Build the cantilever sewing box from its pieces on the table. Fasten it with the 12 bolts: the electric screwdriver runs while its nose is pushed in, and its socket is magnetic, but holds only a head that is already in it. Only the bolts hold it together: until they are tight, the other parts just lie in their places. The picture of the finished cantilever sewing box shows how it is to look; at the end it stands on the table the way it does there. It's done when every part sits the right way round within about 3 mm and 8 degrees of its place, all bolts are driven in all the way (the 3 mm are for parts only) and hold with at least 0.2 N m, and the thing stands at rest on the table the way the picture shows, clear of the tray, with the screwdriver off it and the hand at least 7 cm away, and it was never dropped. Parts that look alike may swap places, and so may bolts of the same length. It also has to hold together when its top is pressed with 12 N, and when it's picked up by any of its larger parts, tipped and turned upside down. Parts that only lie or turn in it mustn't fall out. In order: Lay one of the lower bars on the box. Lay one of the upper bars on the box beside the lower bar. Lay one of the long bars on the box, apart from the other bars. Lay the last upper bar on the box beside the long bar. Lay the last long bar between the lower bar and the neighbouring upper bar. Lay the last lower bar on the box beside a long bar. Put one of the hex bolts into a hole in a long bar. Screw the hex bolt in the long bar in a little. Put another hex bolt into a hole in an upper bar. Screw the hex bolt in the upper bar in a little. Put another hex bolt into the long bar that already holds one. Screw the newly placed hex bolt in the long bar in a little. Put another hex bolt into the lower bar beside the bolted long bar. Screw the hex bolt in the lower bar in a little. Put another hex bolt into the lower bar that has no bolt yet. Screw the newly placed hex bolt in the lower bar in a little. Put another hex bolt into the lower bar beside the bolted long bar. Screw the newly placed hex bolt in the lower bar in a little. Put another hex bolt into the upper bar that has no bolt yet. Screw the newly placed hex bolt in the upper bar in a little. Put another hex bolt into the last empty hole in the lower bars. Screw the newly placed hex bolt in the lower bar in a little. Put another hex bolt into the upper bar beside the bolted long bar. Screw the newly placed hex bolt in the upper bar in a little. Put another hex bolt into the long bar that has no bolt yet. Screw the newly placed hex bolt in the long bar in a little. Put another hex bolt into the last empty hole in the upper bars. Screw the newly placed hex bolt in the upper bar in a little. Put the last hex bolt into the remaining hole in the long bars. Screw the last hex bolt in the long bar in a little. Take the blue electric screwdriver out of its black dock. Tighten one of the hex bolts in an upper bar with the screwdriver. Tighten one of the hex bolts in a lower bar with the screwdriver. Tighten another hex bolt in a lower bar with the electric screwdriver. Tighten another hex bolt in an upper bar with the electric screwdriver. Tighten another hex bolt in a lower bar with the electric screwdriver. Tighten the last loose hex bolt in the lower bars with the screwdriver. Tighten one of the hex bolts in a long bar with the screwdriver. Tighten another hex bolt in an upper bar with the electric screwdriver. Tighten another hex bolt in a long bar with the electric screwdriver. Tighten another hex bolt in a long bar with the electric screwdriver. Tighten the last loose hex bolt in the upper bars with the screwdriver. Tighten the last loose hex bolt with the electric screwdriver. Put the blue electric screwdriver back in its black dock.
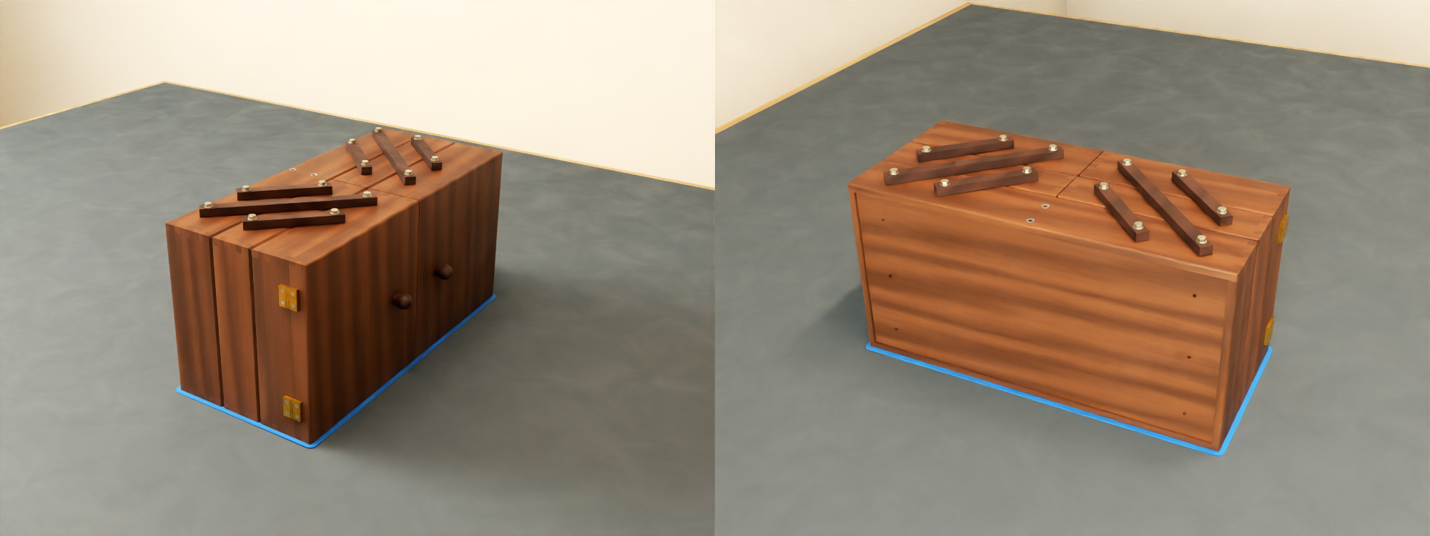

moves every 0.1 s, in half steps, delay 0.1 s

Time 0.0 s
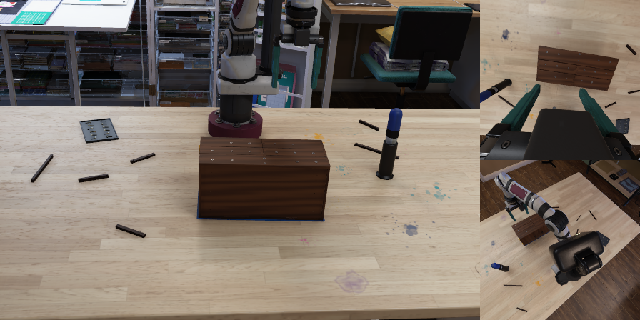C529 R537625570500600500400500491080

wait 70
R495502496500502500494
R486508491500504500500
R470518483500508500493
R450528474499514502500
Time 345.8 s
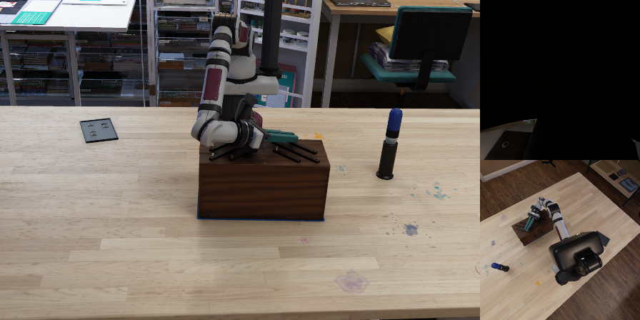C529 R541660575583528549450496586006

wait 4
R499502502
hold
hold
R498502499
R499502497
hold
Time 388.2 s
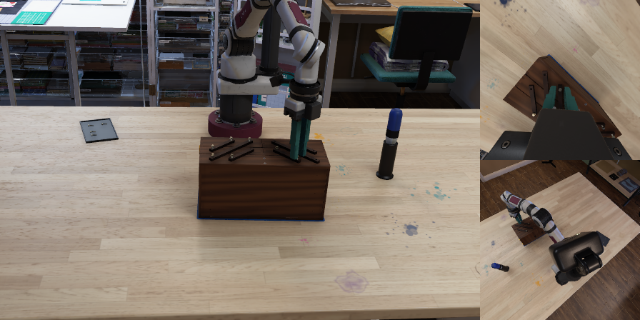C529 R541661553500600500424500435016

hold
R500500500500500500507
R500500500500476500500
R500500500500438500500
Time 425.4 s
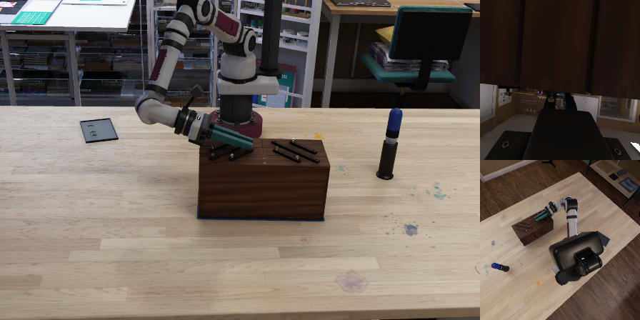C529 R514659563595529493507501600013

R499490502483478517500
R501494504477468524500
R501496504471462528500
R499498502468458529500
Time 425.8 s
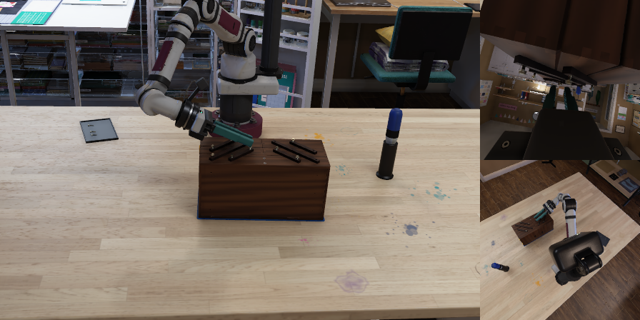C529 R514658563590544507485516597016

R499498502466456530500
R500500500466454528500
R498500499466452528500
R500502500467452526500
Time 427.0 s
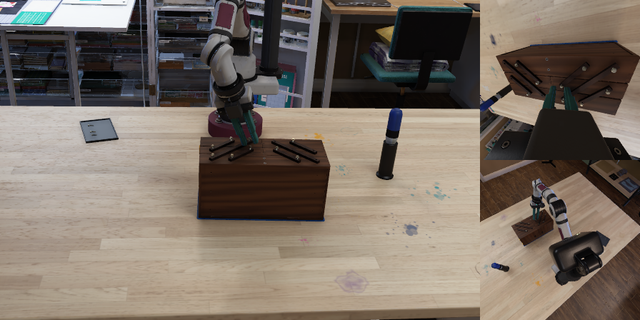C529 R514659563530593522405529510016

R498504499471446522500
R500504500474446520500
R500504500476452519500
R500504500479458518500
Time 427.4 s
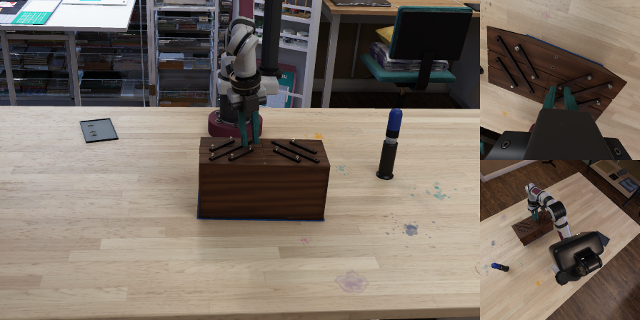C529 R513660563507599508408510463016

R500502500483468513500
R502500501489480507500
R500500500497490503500
R500500500
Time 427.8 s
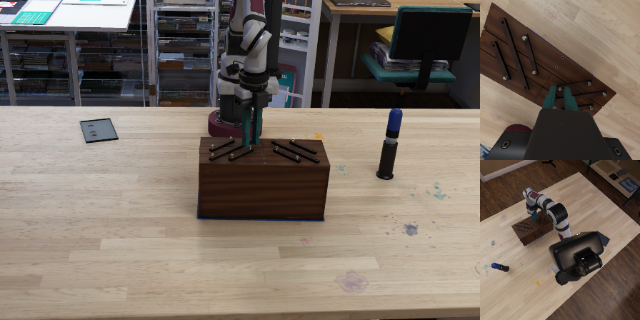C529 R513660563500600500415500448016

R500500500500500500500
hold
hold
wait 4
R500506500
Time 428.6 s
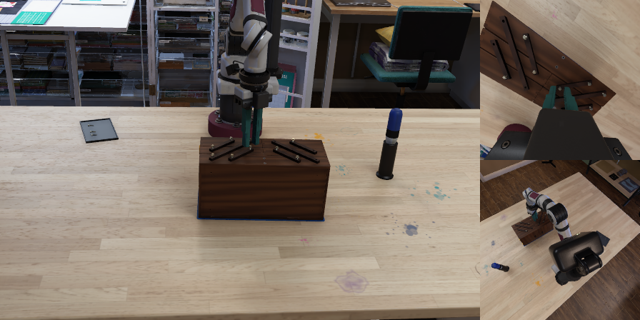C529 R513660563500600500415500447016

R500510500
hold
R500502500500500500484
hold
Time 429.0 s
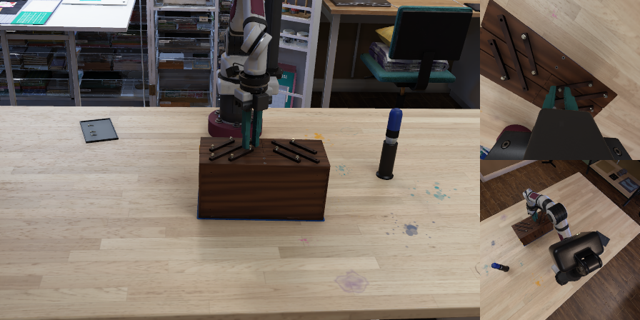C529 R513661563500600500415500447016

hold
hold
hold
hold
R500500500500492500508
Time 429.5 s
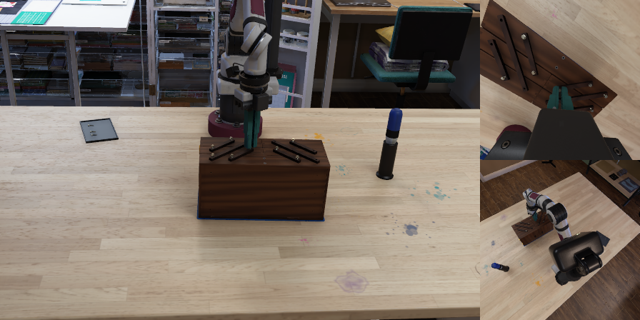C529 R513661563500600500415500447004

R500500500500458500500
R500500500500424500500
R500500500500408500500
R500500500498406499500
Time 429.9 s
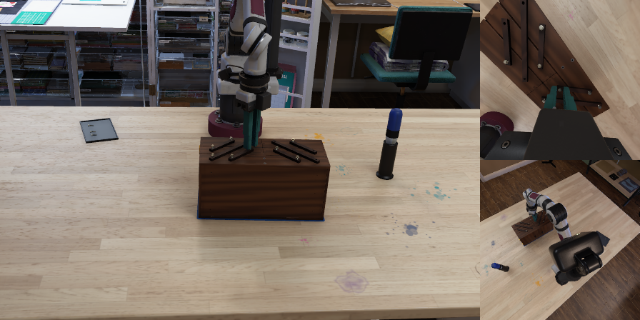C529 R513661563500600500440500420012

R500498500498406499500
R500498500499414502500
R500500500499448502500
R500500500500482500488
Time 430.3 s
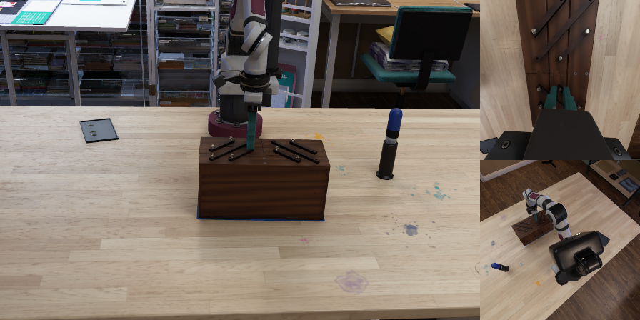C529 R513661563499600500502500400012

hold
hold
hold
R500500500500492500507
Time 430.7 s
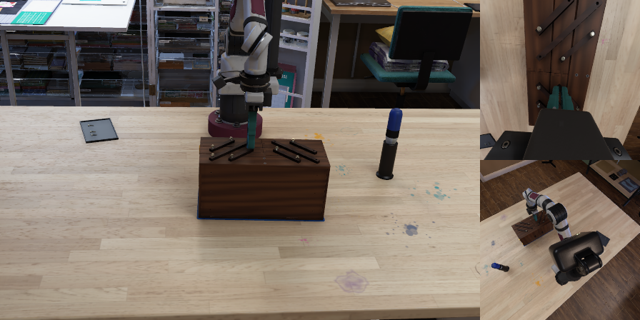C529 R513661563500600500503500400004

R500500500500458500500
R500500500498424499500
R500500500498408499500
R500500500500406500500
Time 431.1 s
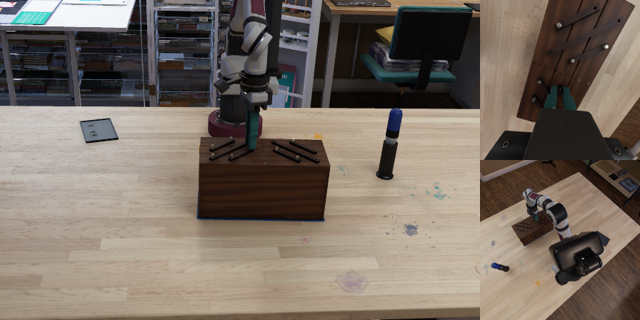C529 R513661563500600500539500408012

R500500500500406500500
R500502500500414500500
R498500499500448500500
R500500500500482500488
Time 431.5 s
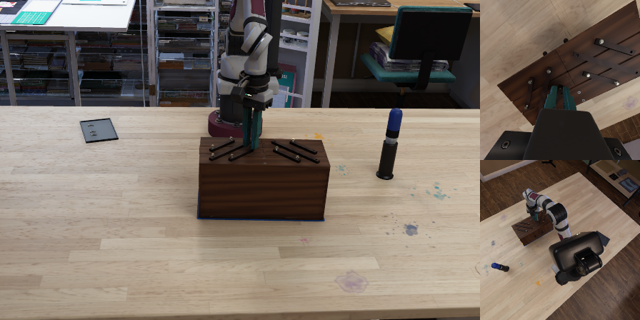C529 R513661563500600500586500450012

hold
hold
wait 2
R501502498
R501504498500510500500
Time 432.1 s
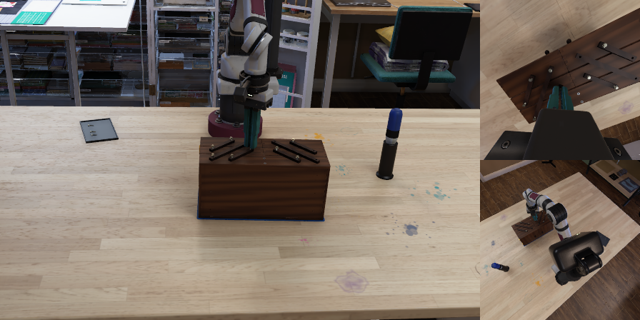C529 R513661563500600500588500452004

R498504499500550500500
R498504499500590500500
R498504499500610500500
R498504499499614502500
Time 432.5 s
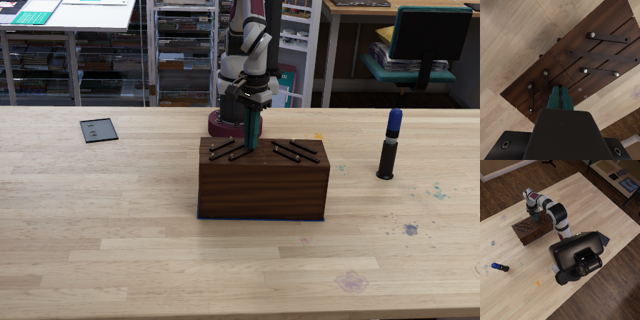C529 R513661563500600500559500419004

R498504499501616503500
R498504499502614501500
R498504499500614500500
R498504499499614502500
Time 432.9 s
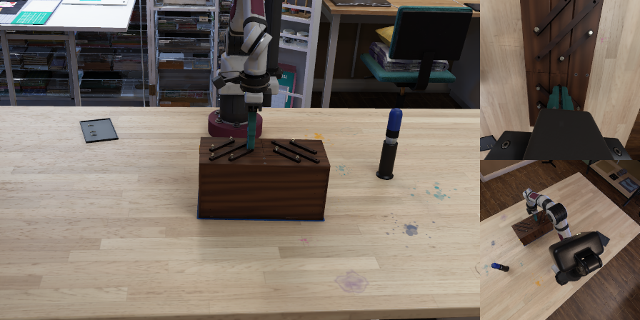C529 R513661563500600500490500401004

R500504500502614501500
R500502500502614501500
R500502500500614500500
R500502500500616500500
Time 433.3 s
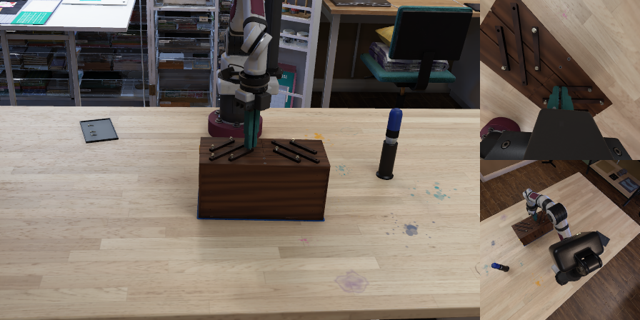C529 R513661563500600500414500450004

R500502500501614498500
R500502500500614500500
R500504500500614500500
R500504500500614500500
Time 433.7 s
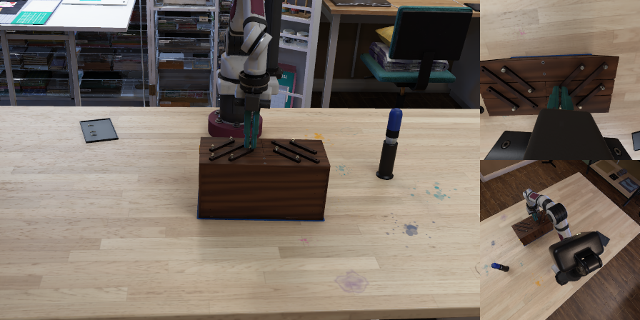C529 R514661563500600500405500530004

R500504500501614498500
R500504500500614500500
R500504500500614500500
R500504500500614500500
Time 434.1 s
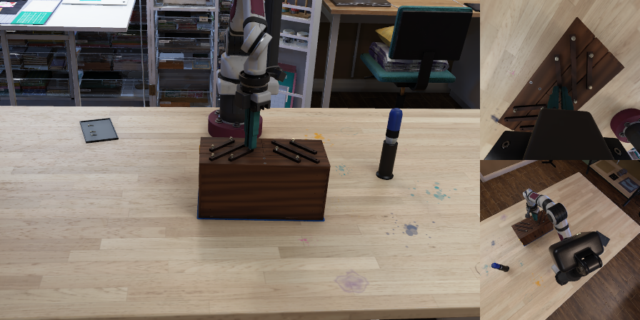C529 R514661563500600500459500591004

R500504500500614500500
R500504500500614500500
R500504500500614500500
R500502500500614500500
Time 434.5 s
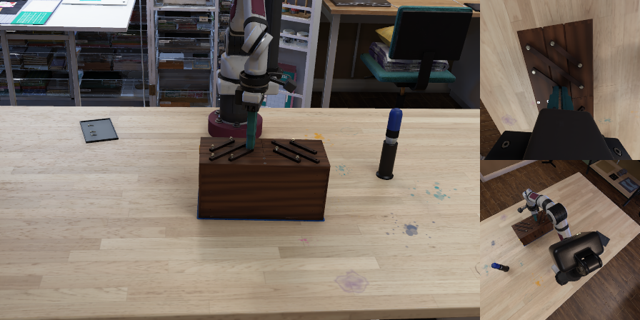C529 R514662562500600500530500595004

R500504500500614500500
R500504500500614500500
R500502500500614500500
R500502500500604500500
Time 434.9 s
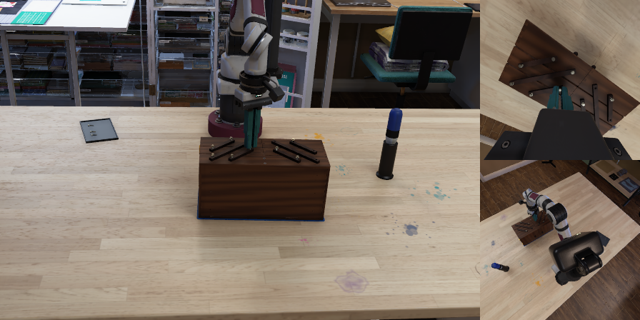C529 R513662562500600500595500532004

R500502500500562500500
R500502500500522500500
hold
hold
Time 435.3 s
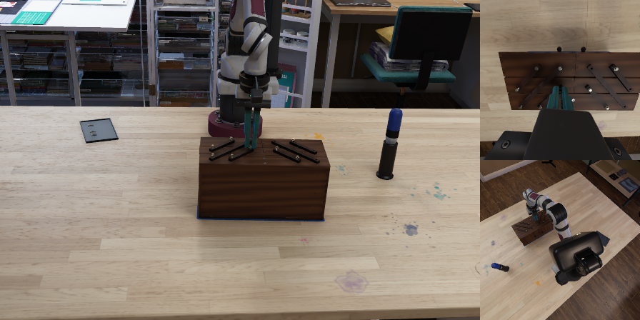C529 R513662562500600500600500494004

hold
hold
R500498500
R500496500
R500494500
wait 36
R500494500500500500515
R500494500500500500509
hold
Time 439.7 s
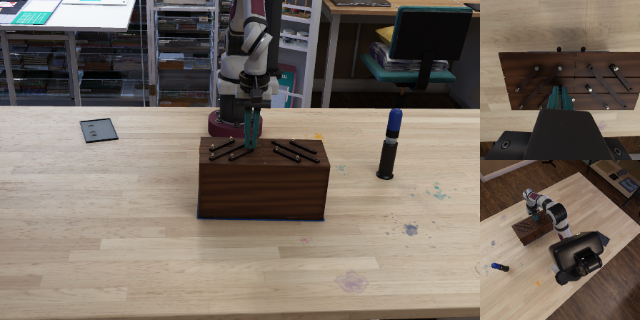C529 R513661563500600500600500494004

R500500500
hold
hold
R500498500
R498492499
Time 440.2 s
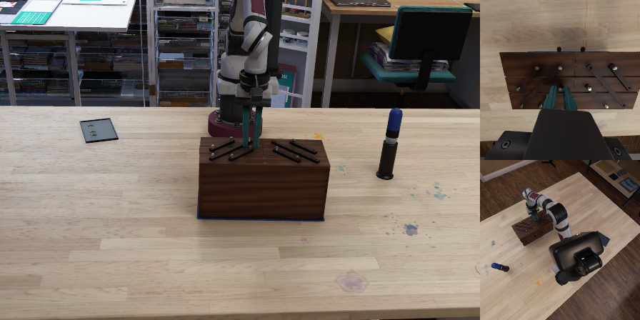C529 R513661562500600500600500494013

R492482499
R475472499500504500500
R454468498502510501503
R430472498502514501500
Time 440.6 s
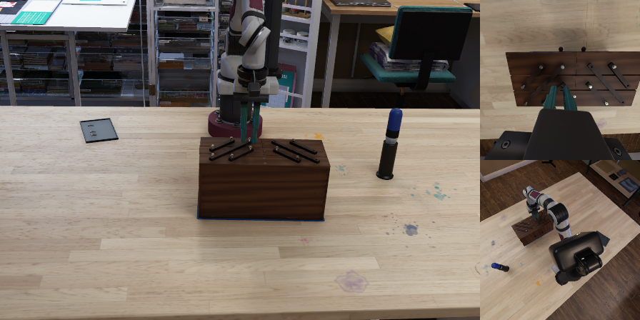C529 R509656562500600500600500492013

R411480500502518501500
R396492505504520501496
R390502510504522501495
R390512516504522501500
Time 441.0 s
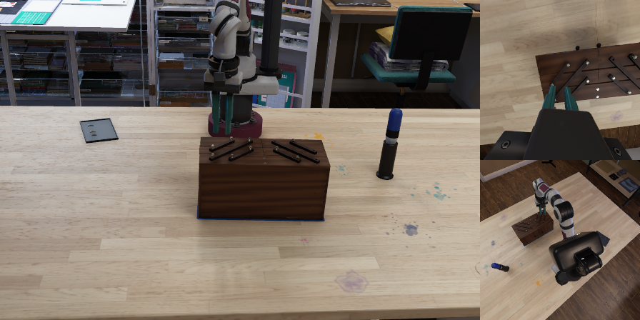C529 R493653562500600502598500480015

R393518521503520503500
R395522526503520503500
R399524534504522501500
R400526541504522501500
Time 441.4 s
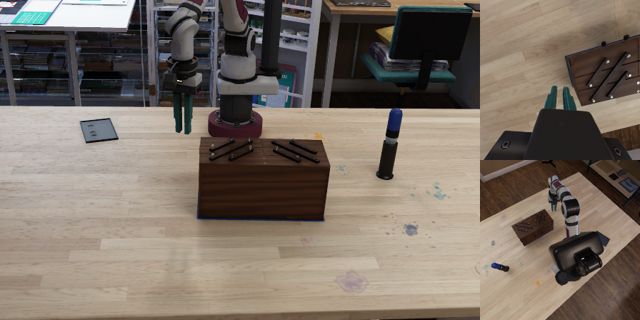C529 R470656567501600504594500465011

R401526545504520501500
R403526552504520501500
R404526559504522501503
R409530563504522501500
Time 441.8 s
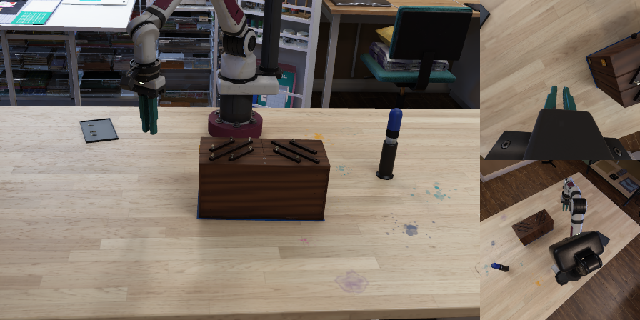C529 R447662578503600506586501449011

R414534567504520501496
R418534570502520501500
R421534574502520501500
R426534577504520501500
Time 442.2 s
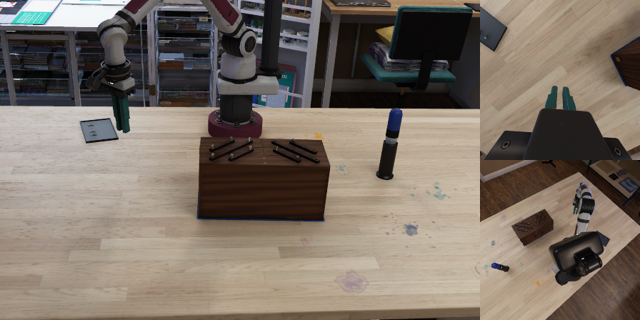C529 R428668592505600507577500437010

R433534580504522499500
R438536584503522499500
R441538587502520501500
R446538591502520501500
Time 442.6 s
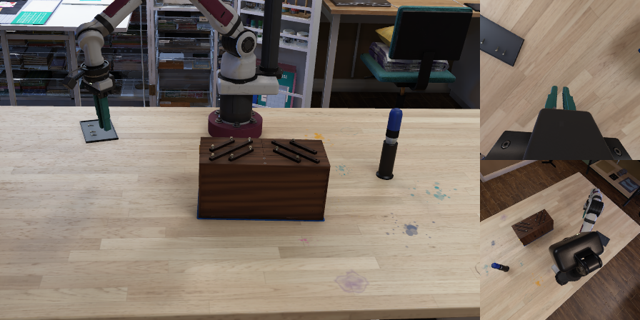C529 R414676609507599507566500425010

R452536593503520499500
R457540597503520499500
R463544597504520499500
R470546596503520499500
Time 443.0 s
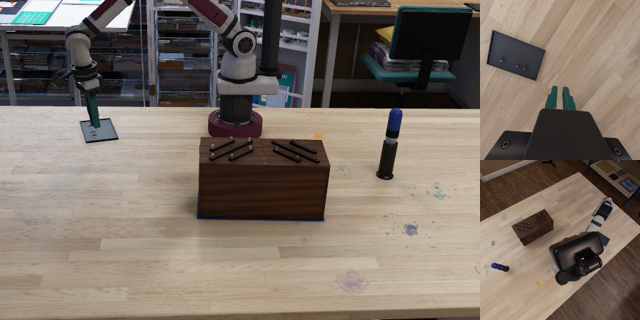C529 R405683627510599506556500417010

R477542589503518499500
R482538574503514499500
R488532557503510499500
R494522536502506501500
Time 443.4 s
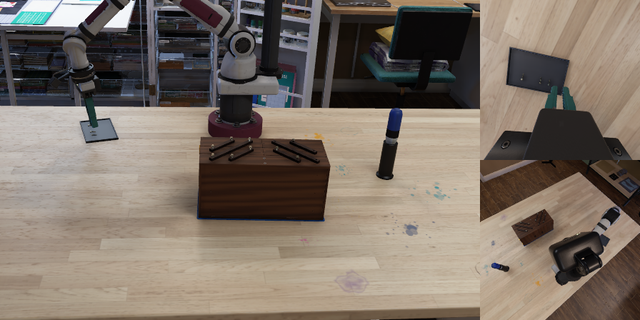C529 R400691645512599506545500411010

R496514518502504501500
R497506508
hold
hold
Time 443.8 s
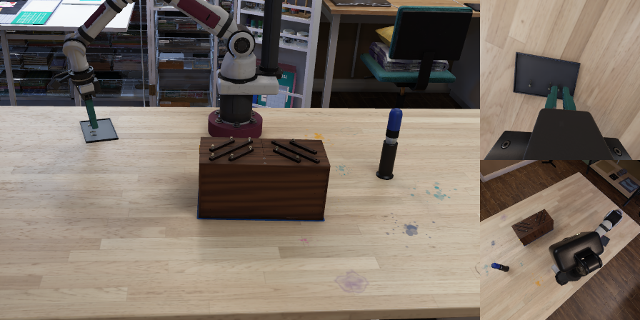C529 R399695650513599506542500409010

hold
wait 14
R498502499
R494506498500502500500
R491512497500506500500
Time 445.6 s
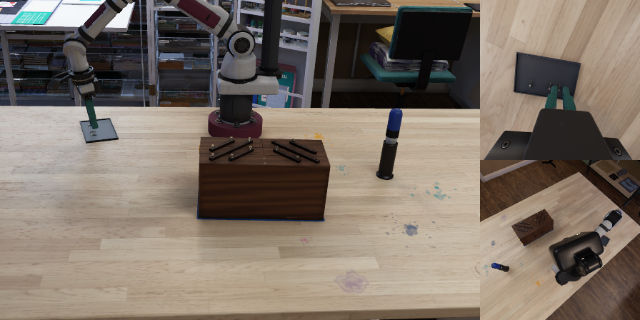C529 R399695650513599506542500409010

R487520493500508500500
R487524493500508500500
R489522496499506502500
R492518499
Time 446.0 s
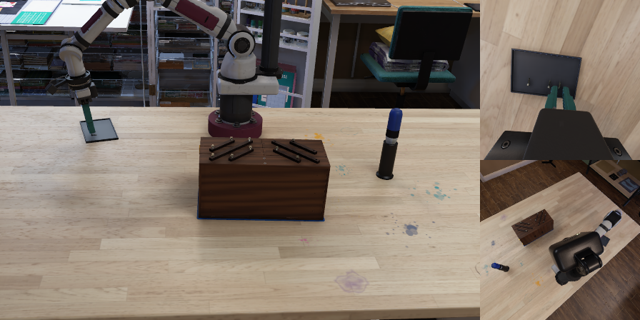C529 R396699649513599506537500407010

R496514501
R500510500
R500506500
R500504500
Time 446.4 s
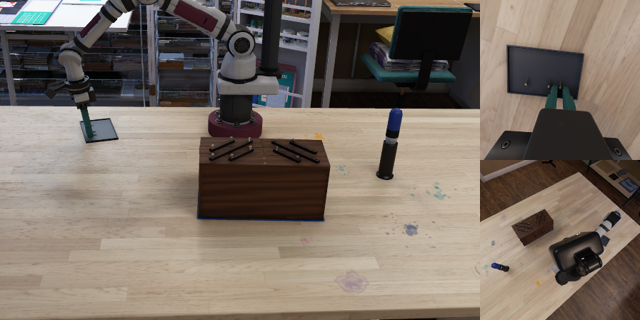C529 R396702649513599505536500407010

hold
R500502500500500500490
hold
hold
hold
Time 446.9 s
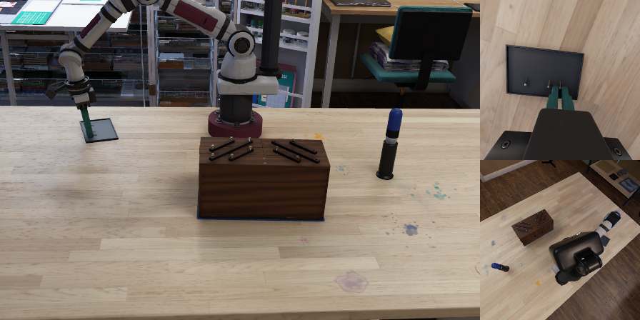C529 R395702649513599505536500407006

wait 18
R500498500
R500494500
R501486498
R502480494
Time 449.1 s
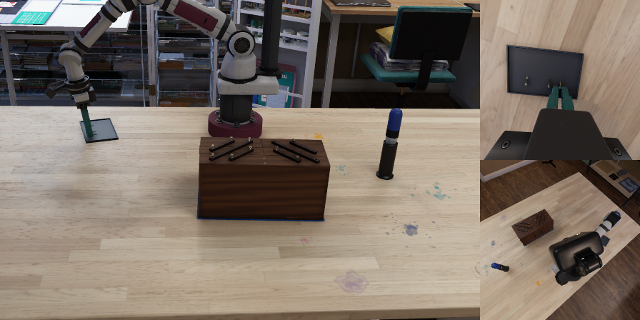C529 R395701649512599505536500407006

R505474487499496497500
R511468476495490496500
R520466456492482493500
R529466436489474490500
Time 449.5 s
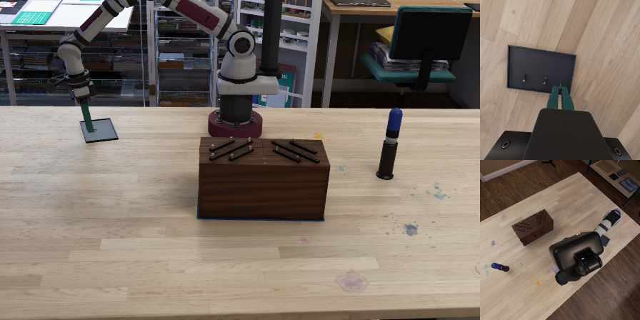C529 R398694643514599503543497410006

R540464419487468489500
R548462409483464488500
R553460406481462487500
R556460409479462486500
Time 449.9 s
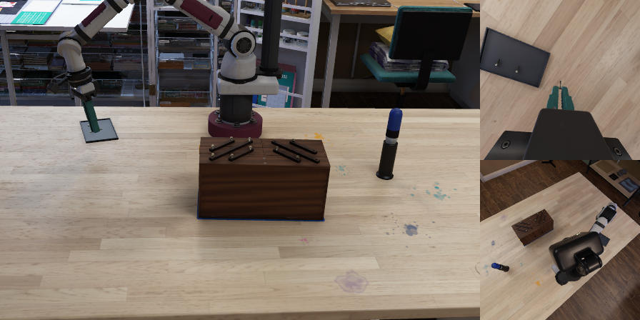C529 R407686625522598498564484424006

R559460411479462486500
R563460412478462486500
R566460415478462486500
R568460418478462486500
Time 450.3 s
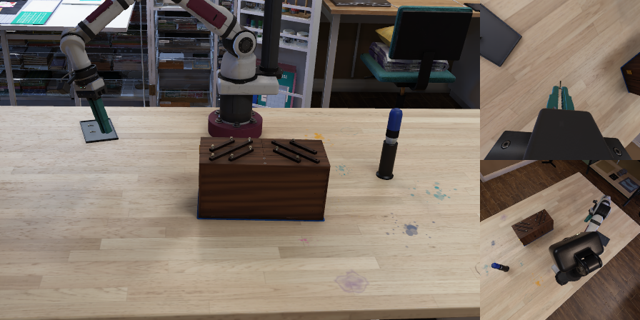C529 R420678607532594492580469448006

R569458419477462487500
R574458423477462487500
R578458426477462487500
R581458429476462485500
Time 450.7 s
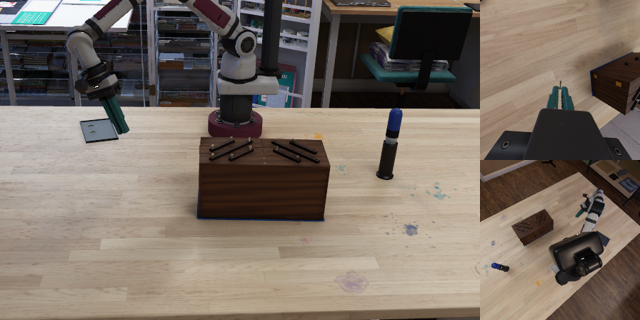C529 R434670592541590489587457474006

R583458428474462484500
R584460430473464486500
R587464435473464486500
R591466441473464486500
